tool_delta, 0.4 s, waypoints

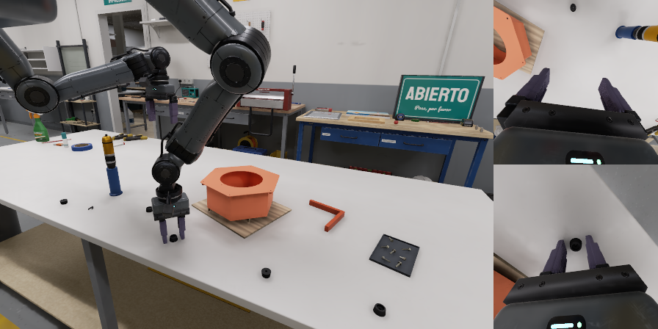R -205 446 625, 0 100 0, -91 0 -41, 38. L -308 159 939, 0 100 0, -91 0 42, 94. Base. Camera 1221, 1 33 94, 100 -2 0

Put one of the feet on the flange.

R500500500500500500473 L500499499500500500500
